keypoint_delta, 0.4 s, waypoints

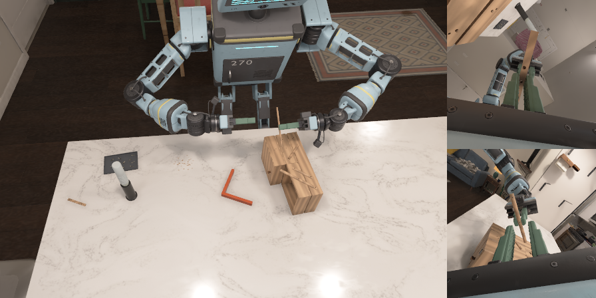R 98 888 793, 100 0 7, 5 -77 -64, 24. L 215 917 786, -99 10 -8, -3 -77 -64, 10. Base. Camera 1166, -1 80 60, 100 1 0

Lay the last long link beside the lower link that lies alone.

R500500500 L452498495500480501496473496
